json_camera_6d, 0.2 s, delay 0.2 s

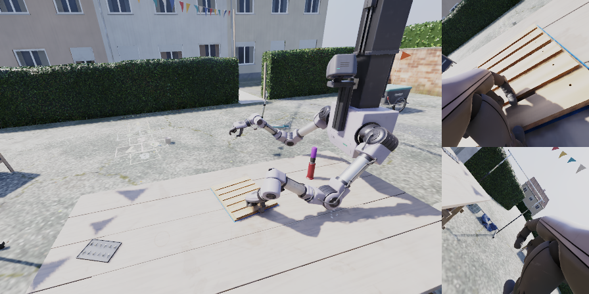R 97 -90 1585, -47 76 46, -85 -24 -47, 31, tips 15 15 110, 24 79 111, 5 43 74, -11 40 66, -27 38 60. L 182 318 1031, 5 90 43, 56 33 -76, 19, tips 15 -24 109, 23 -70 109, 5 -45 63, -12 -43 56, -28 -40 51. Base. Camera 734, -5 -91 -41
{"right": {"position": [0.097, -0.090, 1.585], "rotation": [0.244, 0.609, -0.755, -0.849, -0.242, -0.469], "gripper": 0.031, "thumb": [0.015, 0.015, 0.110], "index": [0.024, 0.079, 0.111], "middle": [0.005, 0.043, 0.074], "ring": [-0.011, 0.040, 0.066], "little": [-0.027, 0.038, 0.060]}, "left": {"position": [0.182, 0.318, 1.031], "rotation": [0.825, -0.285, 0.488, 0.562, 0.330, -0.758], "gripper": 0.019, "thumb": [0.015, -0.024, 0.109], "index": [0.023, -0.070, 0.109], "middle": [0.005, -0.045, 0.063], "ring": [-0.012, -0.043, 0.056], "little": [-0.028, -0.040, 0.051]}, "base": [0.000, 0.000, 0.000]}

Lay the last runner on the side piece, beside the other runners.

{"right": {"position": [0.097, -0.090, 1.585], "rotation": [0.244, 0.609, -0.755, -0.849, -0.242, -0.469], "gripper": 0.032, "thumb": [0.015, 0.015, 0.110], "index": [0.023, 0.079, 0.111], "middle": [0.005, 0.043, 0.074], "ring": [-0.011, 0.040, 0.066], "little": [-0.027, 0.038, 0.060]}, "left": {"position": [0.182, 0.320, 1.032], "rotation": [0.825, -0.284, 0.488, 0.562, 0.331, -0.758], "gripper": 0.004, "thumb": [0.016, -0.029, 0.107], "index": [0.023, -0.065, 0.107], "middle": [0.005, -0.044, 0.063], "ring": [-0.012, -0.043, 0.056], "little": [-0.027, -0.040, 0.051]}, "base": [0.000, 0.000, 0.000]}
